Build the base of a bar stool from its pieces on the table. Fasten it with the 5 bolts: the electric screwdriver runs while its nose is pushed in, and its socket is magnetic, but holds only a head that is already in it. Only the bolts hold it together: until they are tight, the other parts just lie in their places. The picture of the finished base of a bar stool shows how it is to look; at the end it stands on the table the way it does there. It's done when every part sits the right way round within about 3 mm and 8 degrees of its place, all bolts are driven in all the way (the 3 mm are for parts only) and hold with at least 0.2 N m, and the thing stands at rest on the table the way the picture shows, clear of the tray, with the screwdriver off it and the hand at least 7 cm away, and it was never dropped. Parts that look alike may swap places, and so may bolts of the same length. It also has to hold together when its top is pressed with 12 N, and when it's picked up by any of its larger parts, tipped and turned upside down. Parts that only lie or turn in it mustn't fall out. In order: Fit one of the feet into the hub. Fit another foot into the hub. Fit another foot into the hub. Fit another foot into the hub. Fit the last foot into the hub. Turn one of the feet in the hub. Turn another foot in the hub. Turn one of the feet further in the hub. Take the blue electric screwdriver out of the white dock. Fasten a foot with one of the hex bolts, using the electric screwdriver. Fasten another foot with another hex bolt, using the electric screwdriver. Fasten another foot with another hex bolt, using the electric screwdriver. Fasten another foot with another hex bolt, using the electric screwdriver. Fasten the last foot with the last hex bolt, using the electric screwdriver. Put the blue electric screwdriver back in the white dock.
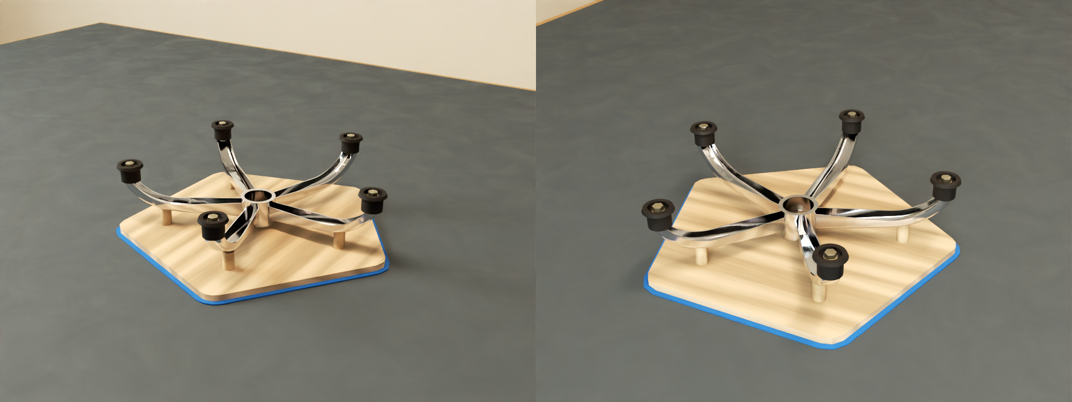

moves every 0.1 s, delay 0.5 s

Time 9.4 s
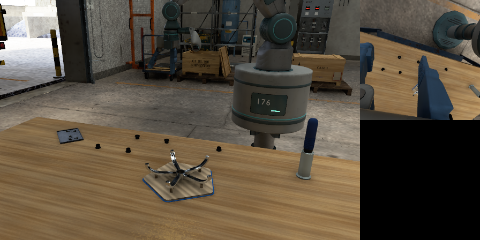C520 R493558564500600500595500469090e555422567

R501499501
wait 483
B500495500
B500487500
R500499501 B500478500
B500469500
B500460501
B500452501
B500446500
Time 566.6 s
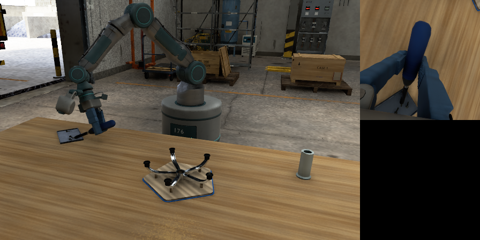C520 R419616527534588468475476406028e457497589

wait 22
R502500501500499500500
R503501500500499502500
R503502500500499502500
R502502501500500503500
R502502502500500503500
R502502502500499502500
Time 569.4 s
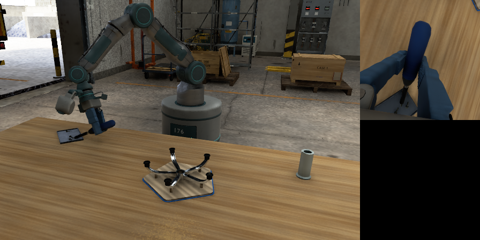C520 R419616527534588468475476406028e456497589

R502502502501499502500
R502502502501499503500
R502502502501499503500
R502502502500499502500
R502502501500500503500
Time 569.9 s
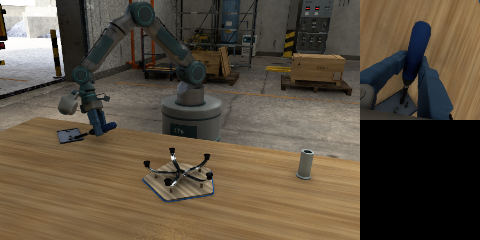C520 R419617527530590468477474406028e458496589

R502502501500500503500
R501501500
hold
hold
hold
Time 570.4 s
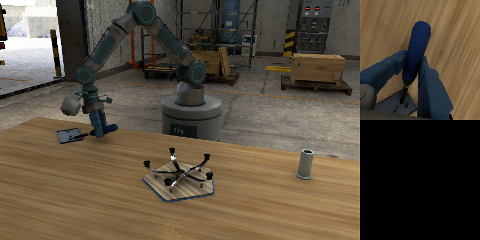C520 R420619528525592470481474405028e460495589

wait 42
R502498501
R502496501
R501495501
R500494501
R500494501
hold
R501497500
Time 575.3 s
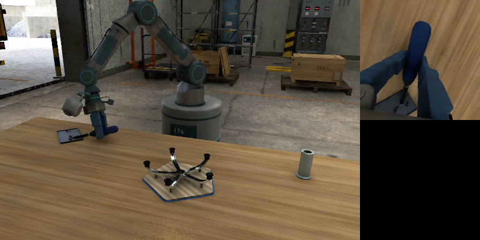C520 R420621528522593470482474405028e461494588

hold
hold
hold
hold
hold
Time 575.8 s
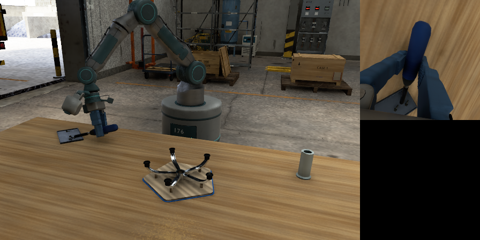C520 R420619528523593470481474405028e461494589

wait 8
R501497501
R502496501
R504496501500499501500
R506496502
R507496503501499500500
R507497503501498500500
R506499503500497500500
R506499503
R506499503500499500500
